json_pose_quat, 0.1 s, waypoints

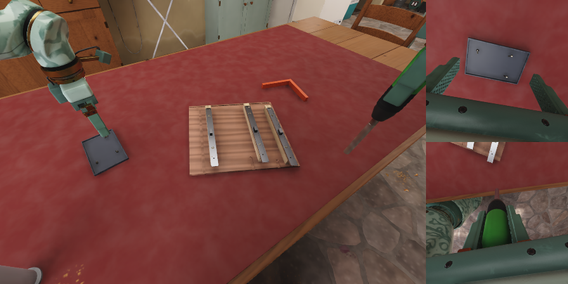R 399 -301 1057, 0 0 -100, 50 -87 0, 30. L 614 245 874, 0 0 -100, -87 -49 0, 110. Base. Head -8 50. Camera 218 -10 1205, 64 -9 -77, -13 -99 0
{"right": {"position": [0.399, -0.301, 1.057], "rotation": [0.003, -0.967, -0.256, 0.000], "gripper": 0.030}, "left": {"position": [0.614, 0.245, 0.874], "rotation": [0.000, -0.864, 0.503, -0.002], "gripper": 0.110}, "base": [0.000, 0.000, 0.000], "head": [-0.133, 0.874]}

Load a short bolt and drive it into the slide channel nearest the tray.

{"right": {"position": [0.400, -0.300, 1.057], "gripper": 0.020}, "left": {"position": [0.621, 0.257, 0.859], "gripper": 0.070}, "base": [0.000, 0.000, -0.001], "head": [-0.131, 0.874]}
